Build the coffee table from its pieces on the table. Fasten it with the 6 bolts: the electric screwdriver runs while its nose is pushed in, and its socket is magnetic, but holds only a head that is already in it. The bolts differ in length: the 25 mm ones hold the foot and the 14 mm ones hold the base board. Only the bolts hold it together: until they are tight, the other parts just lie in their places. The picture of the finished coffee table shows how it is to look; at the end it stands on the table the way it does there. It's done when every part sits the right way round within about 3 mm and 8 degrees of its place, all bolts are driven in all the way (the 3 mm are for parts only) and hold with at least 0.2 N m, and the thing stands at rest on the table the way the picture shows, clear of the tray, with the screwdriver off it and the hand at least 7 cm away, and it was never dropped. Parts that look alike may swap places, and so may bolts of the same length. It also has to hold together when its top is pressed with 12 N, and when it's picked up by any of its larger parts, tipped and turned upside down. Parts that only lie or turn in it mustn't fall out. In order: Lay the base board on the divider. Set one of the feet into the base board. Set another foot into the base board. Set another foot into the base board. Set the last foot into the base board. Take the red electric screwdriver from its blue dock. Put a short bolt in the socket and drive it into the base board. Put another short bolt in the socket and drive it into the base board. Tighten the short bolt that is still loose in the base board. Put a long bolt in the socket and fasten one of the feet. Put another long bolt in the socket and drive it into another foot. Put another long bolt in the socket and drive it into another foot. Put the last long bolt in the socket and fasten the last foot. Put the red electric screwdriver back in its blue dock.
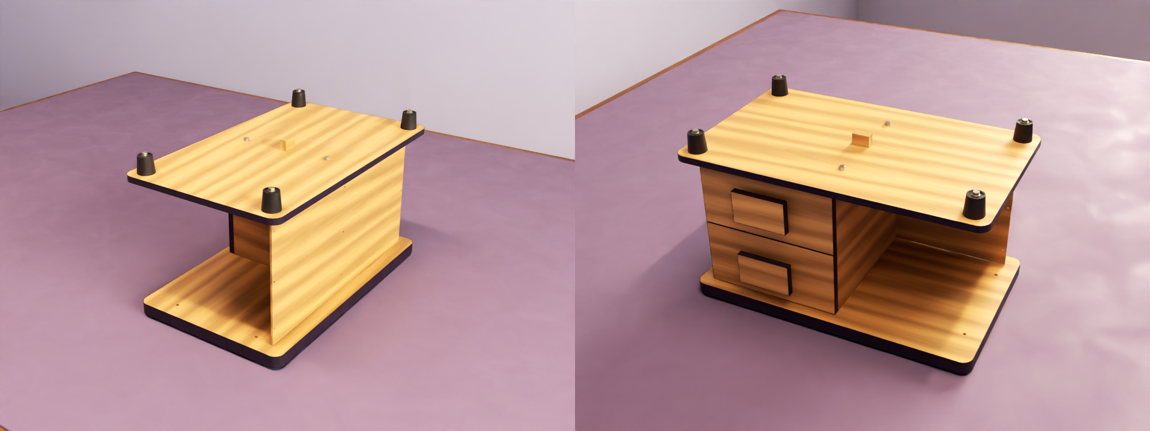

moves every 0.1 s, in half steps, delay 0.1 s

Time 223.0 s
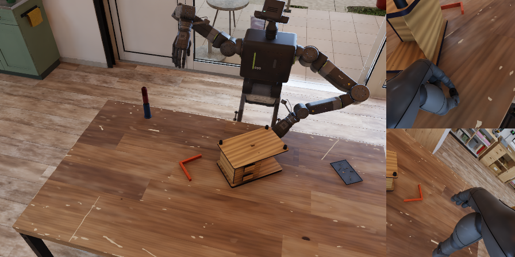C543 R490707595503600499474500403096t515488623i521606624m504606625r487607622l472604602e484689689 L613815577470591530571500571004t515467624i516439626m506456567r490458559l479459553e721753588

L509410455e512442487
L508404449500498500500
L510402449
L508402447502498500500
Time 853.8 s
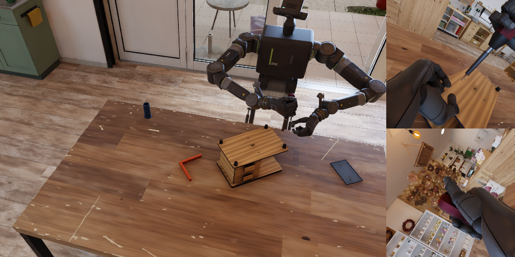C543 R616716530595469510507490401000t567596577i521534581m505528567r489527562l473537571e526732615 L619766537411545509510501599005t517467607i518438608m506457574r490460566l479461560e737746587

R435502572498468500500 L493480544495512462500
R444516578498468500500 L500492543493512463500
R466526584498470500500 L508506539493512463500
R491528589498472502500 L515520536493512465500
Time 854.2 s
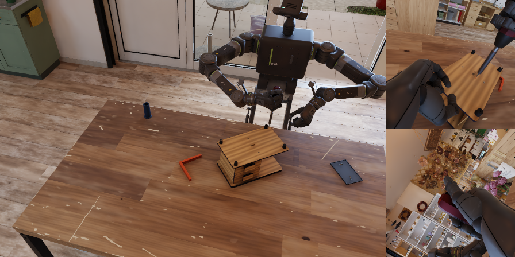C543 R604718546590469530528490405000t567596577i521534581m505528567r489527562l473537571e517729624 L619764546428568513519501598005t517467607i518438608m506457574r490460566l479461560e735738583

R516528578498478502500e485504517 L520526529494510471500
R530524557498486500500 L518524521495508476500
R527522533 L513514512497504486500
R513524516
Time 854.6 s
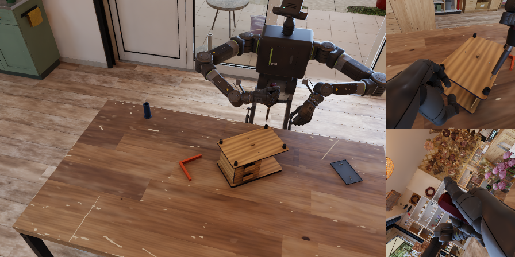C543 R607724560586469541540489409000t567596577i521534581m505528567r489527562l473537571e515731626 L623770551443581514526501597005t517467607i518438608m506457574r490460566l479461560e735736583

R503516504 L500500502
R500506502 L498498502
hold
hold
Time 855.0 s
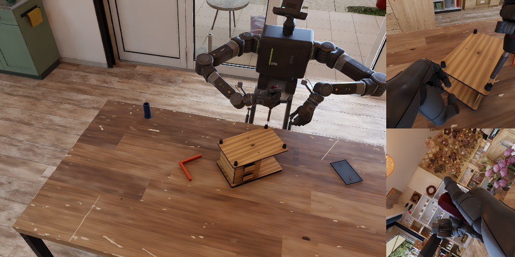C543 R608728561585469542540489409000t567596577i521534581m505528567r489527562l473537571e515733626 L624770552444582515526500597005t517467607i518438608m506457574r490460566l479461560e735736583

hold
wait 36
R497500507
R496502509
R496504509
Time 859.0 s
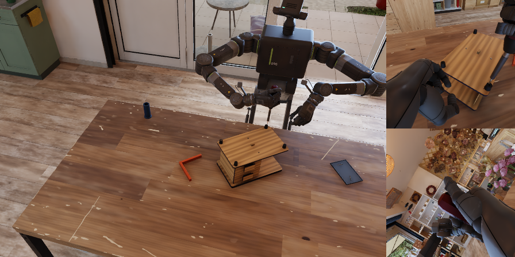C543 R607728562585469542540489409000t567596577i521534581m505528567r489527562l473537571e515733627 L624770551444582515526500597005t517467607i518438608m506457574r490460566l479461560e735736583

R497506505
R499506504
R501504504
R503504504
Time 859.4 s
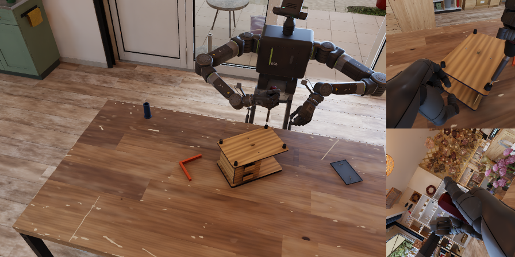C543 R607730562585469542540489409000t567596577i521534581m505528567r489527562l473537571e514734627 L624770551444582515526500597005t517467607i518438608m506457574r490460566l479461560e735736583

R502504502
R500504502
R500504502
R502504502
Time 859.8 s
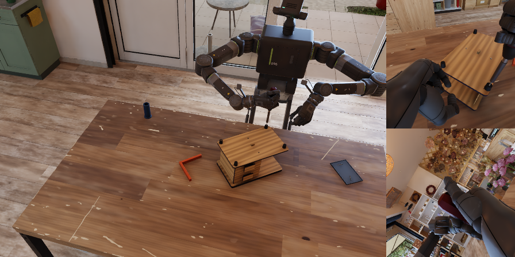C543 R607731562585469542540489409000t567596577i521534581m505528567r489527562l473537571e515735627 L624770551444582515526500597005t517467607i518438608m506457574r490460566l479461560e735736583

R506504501
R508502500
R510502500
R510504500
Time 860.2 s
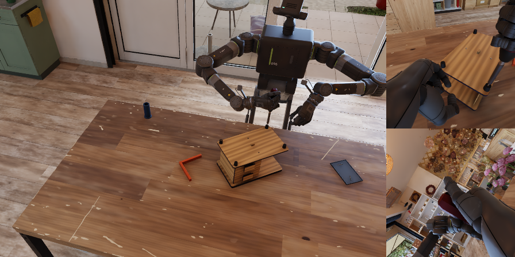C543 R609733561585469542540489409000t567596577i521534581m505528567r489527562l473537571e516736626 L624770551444582515526500597005t517467607i518438608m506457574r490460566l479461560e735736583

R508506500
R504504501
R502502502
R500504502
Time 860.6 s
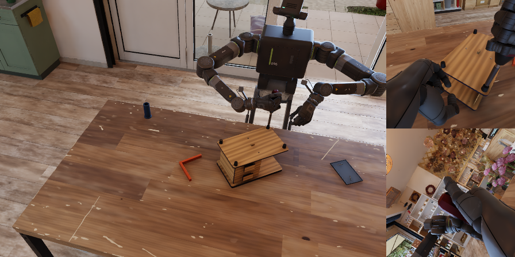C543 R610734561585469542540489409000t567596577i521534581m505528567r489527562l473537571e516737625 L624770551444582515526500597005t517467607i518438608m506457574r490460566l479461560e735736583

R500506502
R500496502
hold
hold
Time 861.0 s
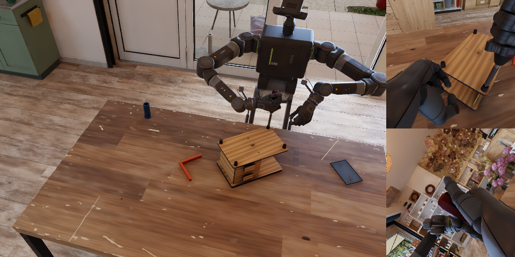C543 R610735561586469542540489409000t567596577i521534581m505528567r489527562l473537571e517737625 L624771551444582515526500597005t517467607i518438608m506457574r490460566l479461560e735736583

hold
hold
hold
hold
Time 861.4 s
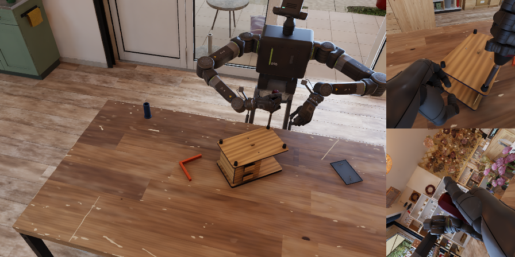C543 R610734561585469542540489409000t567596577i521534581m505528567r489527562l473537571e516737625 L624770551444582515526500597005t517467607i518438608m506457574r490460566l479461560e735736583

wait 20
R498502502
R498506502
R498512502
R498512500
hold
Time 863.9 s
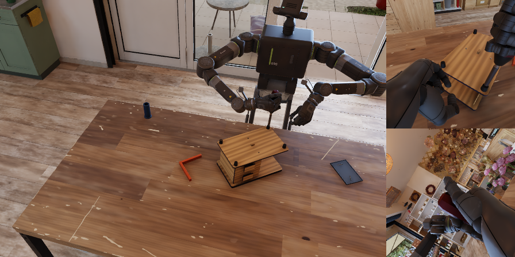C543 R610735561585469542540488409000t567596577i521534581m505528567r489527562l473537571e517737625 L624770552444582514526501597005t517467607i518438608m506457574r490460566l479461560e735736583

R498508500
R498508500500500500500
hold
hold
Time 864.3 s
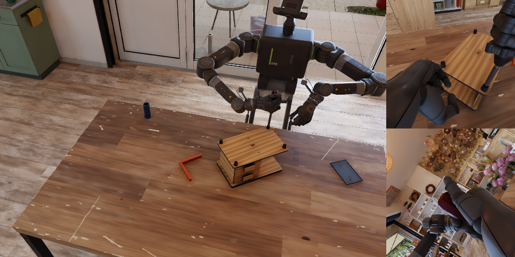C543 R610736561585470542541488409000t567596577i521534581m505528567r489527562l473537571e517737625 L624770552444582515526500597005t517467607i518438608m506457574r490460566l479461560e735736583

hold
hold
hold
R498508500
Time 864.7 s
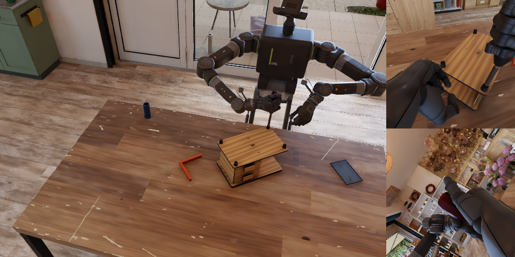C543 R610736561585470542541488409000t567596577i521534581m505528567r489527562l473537571e517737625 L624770552444582515526500597005t517467607i518438608m506457574r490460566l479461560e735736583

hold
hold
hold
hold
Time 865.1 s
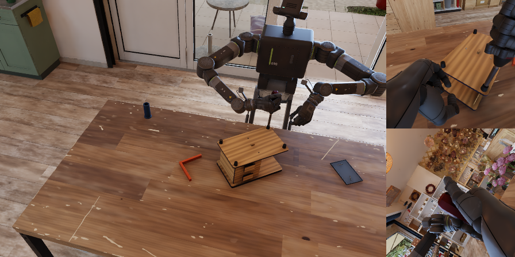C543 R610736561585470542541488409000t567596577i521534581m505528567r489527562l473537571e517737625 L624770552444582515526500597005t517467607i518438608m506457574r490460566l479461560e735736583

hold
hold
R498508500
hold
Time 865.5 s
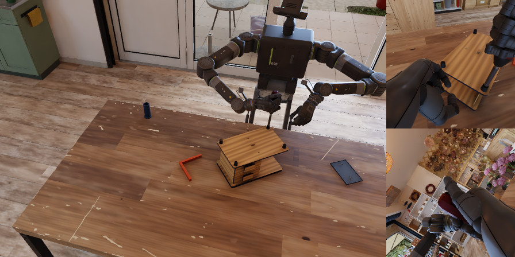C543 R610736561585470542541488409000t567596577i521534581m505528567r489527562l473537571e517737625 L624770552444582515526500597005t517467607i518438608m506457574r490460566l479461560e735736583

hold
hold
hold
R500508500
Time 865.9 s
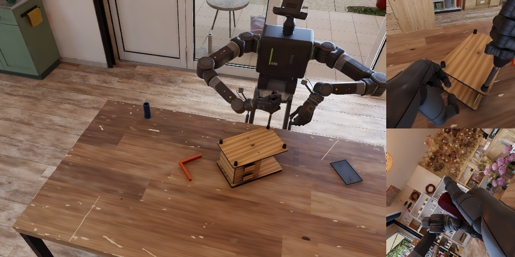C543 R610736561585470542541488409000t567596577i521534581m505528567r489527562l473537571e517738625 L624770552444582515526500597005t517467607i518438608m506457574r490460566l479461560e735736583

hold
hold
hold
hold
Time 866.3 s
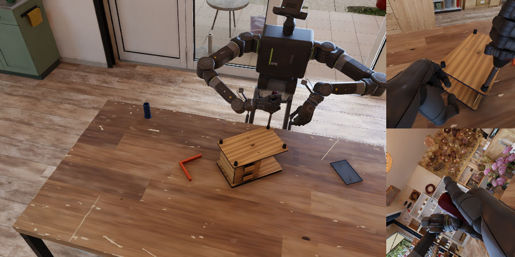C543 R610736561585470542541488409000t567596577i521534581m505528567r489527562l473537571e517738625 L624770552444582515526500597005t517467607i518438608m506457574r490460566l479461560e735736583

hold
hold
hold
hold
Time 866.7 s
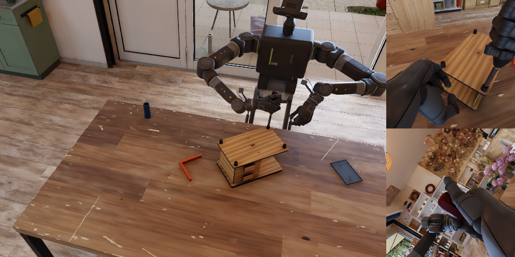C543 R610736561585470542541488409000t567596577i521534581m505528567r489527562l473537571e517738625 L624770552444582515526500597005t517467607i518438608m506457574r490460566l479461560e735736583

R498508500
hold
hold
hold
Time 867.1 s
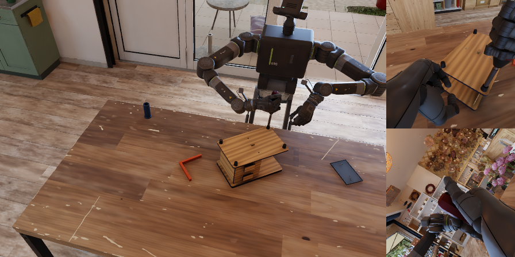C543 R610737561585470542541488409000t567596577i521534581m505528567r489527562l473537571e517738625 L624770552444582515526500597005t517467607i518438608m506457574r490460566l479461560e735736583

hold
hold
hold
R498508500
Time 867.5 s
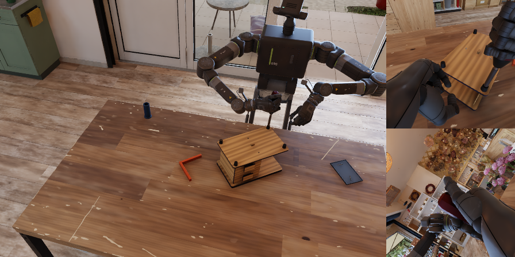C543 R610737561585470542541488409000t567596577i521534581m505528567r489527562l473537571e517738625 L624770552444582515526500597005t517467607i518438608m506457574r490460566l479461560e735736583

hold
hold
hold
hold
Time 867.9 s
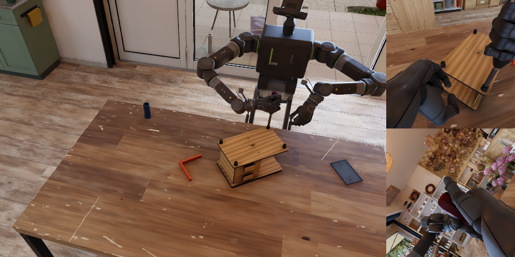C543 R610737561585470542541488409000t567596577i521534581m505528567r489527562l473537571e517738625 L624770552444582515526500597005t517467607i518438608m506457574r490460566l479461560e735736583

hold
hold
R498508500
hold
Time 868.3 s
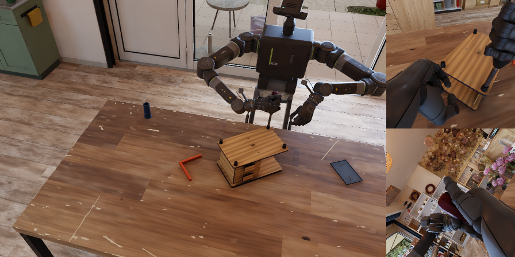C543 R610737561585470542541488409000t567596577i521534581m505528567r489527562l473537571e517738625 L624770552444582515526500597005t517467607i518438608m506457574r490460566l479461560e735736583

hold
hold
hold
hold
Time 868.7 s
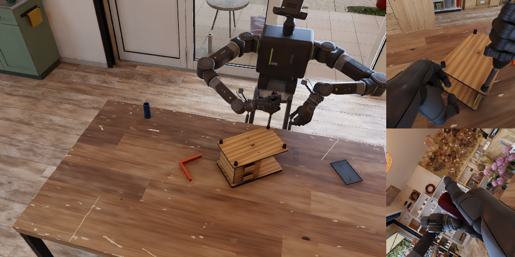C543 R610737561585470542541488409000t567596577i521534581m505528567r489526562l473537571e517738625 L624770552444582515526500597005t517467607i518438608m506457574r490460566l479461560e735736583

hold
R498508500i500499494r500502495l500500497
hold
hold
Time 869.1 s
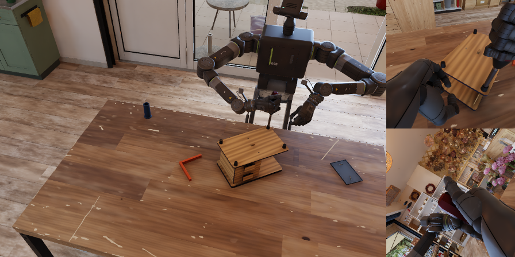C543 R610737561585470543541488410000t567596577i521533581m505528567r489526562l473537571e517738625 L624770552444582515526500597005t517467607i518438608m506457574r490460566l479461560e735736583

hold
hold
R498506500
hold
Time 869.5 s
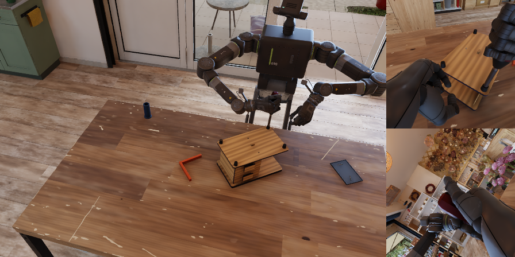C543 R610737561585470543541488410000t567596577i521533581m505528567r489526562l473537571e517738625 L624770552444582515526500597005t517467607i518438608m506457574r490460566l479461560e735736583

hold
hold
Re504574518
hold
